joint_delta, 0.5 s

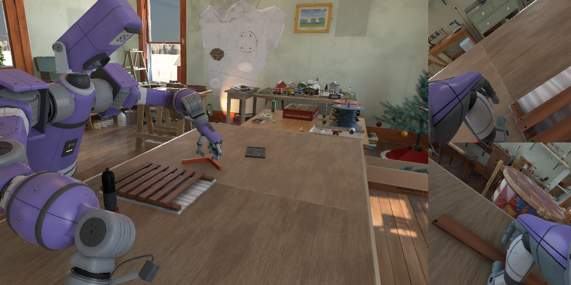R joints 107 45 -77 46 43 -85 95, 613 -529 771, -1 0 -100, -2 -100 0, 22, tips 17 21 106, 17 73 107, 7 44 74, -10 40 66. L joints 85 73 -52 129 59 -76 52, 464 255 842, -12 -3 -99, -99 3 12, 15, tips 17 -26 107, 17 -68 108, 6 -44 74, -10 -40 66. Torso joints 310. Base. Camera 905 -724 1237, -37 88 -29, 92 40 2

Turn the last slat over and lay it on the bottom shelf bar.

R485485502473496522503499i500500500m500500499r500500500 Lt500500500i500500500m500500499r500500500 B500500500
